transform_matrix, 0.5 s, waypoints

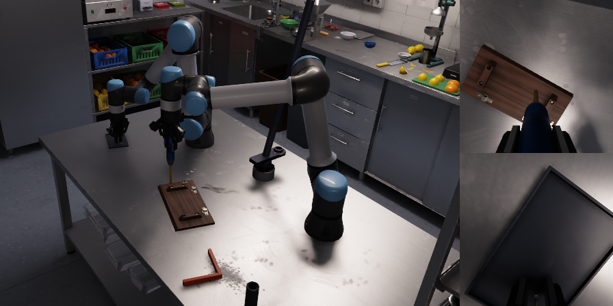R 404 -624 789, 0 0 -100, -96 -29 0, 17. L 450 -65 1032, 2 0 -100, 20 -98 0, 32. Camera 1267 1269 1892, -56 -67 -50, -79 62 5
right matrix: 0.288 -0.958 0.004 0.404 -0.958 -0.288 0.002 -0.624 -0.001 -0.005 -1.000 0.789; gripper: 0.017
left matrix: 0.980 0.197 0.017 0.450 0.197 -0.980 -0.001 -0.065 0.017 0.004 -1.000 1.032; gripper: 0.032

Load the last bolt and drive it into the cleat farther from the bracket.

right matrix: 0.286 -0.958 -0.002 0.401 -0.958 -0.286 0.000 -0.612 0.000 0.002 -1.000 0.790; gripper: 0.010
left matrix: 0.980 0.198 0.017 0.450 0.198 -0.980 -0.001 -0.064 0.017 0.004 -1.000 1.033; gripper: 0.023
